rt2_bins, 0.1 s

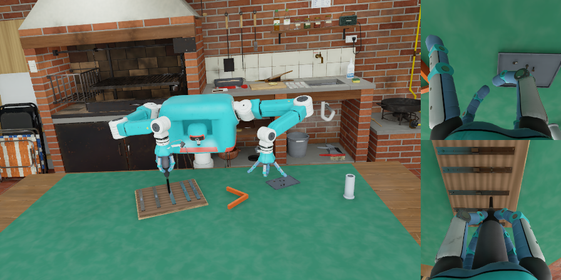R 492 -87 936, -2 -1 -100, 93 -37 -2, 22, tips 0 -17 123, 17 0 123, 0 19 122, -19 0 123. L 341 378 823, 1 -2 -100, -97 25 -1, 12, tips 0 13 111, 92 0 112, 0 -13 111, -92 0 112. Base. Camera 1813 334 1543, -93 -14 -33, -13 99 -7

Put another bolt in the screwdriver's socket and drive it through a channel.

0 128 128 128 128 128 128 240 128 128 128 128 128 128 128 128 128 128 128 128 121 141 125 128 128 122 232 128 128 128 128 128 128 128 128 128 128 128 128 128 128 128
